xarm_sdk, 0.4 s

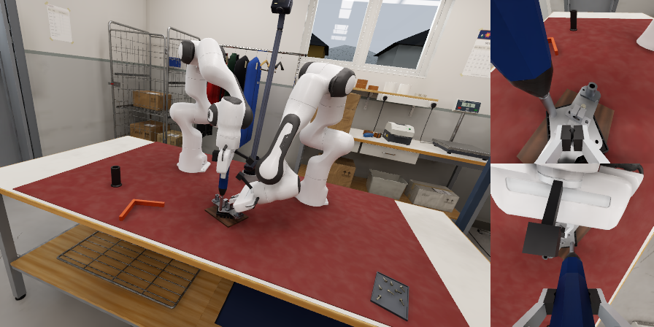R 450 5 207, 0 0 -100, 97 23 0, 34. L 414 43 80, 7 -88 -47, -100 -7 0, 3. Camera 1262 304 576, -90 -25 -35, -31 94 13
right.set_servo_cartesian([449.8, 4.5, 206.9, -179.9, 0.0, 103.1])
right.set_gripper_position(363)
left.set_servo_cartesian([413.8, 42.9, 79.9, -179.8, -62.2, -85.9])
left.set_gripper_position(33)

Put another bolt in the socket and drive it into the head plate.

right.set_servo_cartesian([449.2, 3.7, 202.4, -180.1, -0.1, 103.1])
right.set_gripper_position(257)
left.set_servo_cartesian([413.3, 43.2, 78.1, -180.0, -62.1, -85.7])
left.set_gripper_position(70)
